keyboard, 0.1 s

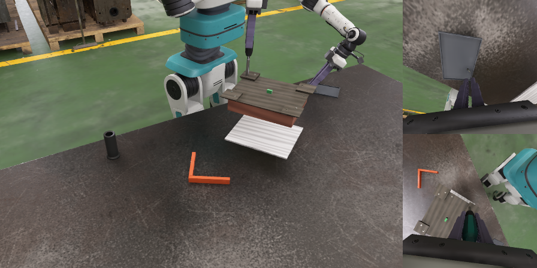R 166 477 1192, -3 100 1, 9 0 100, 27. L 500 758 1410, -50 86 5, -11 -1 -99, 8. Base. Camera 802, 0 59 81, 100 0 0

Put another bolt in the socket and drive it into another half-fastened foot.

R> f1 e5 x27
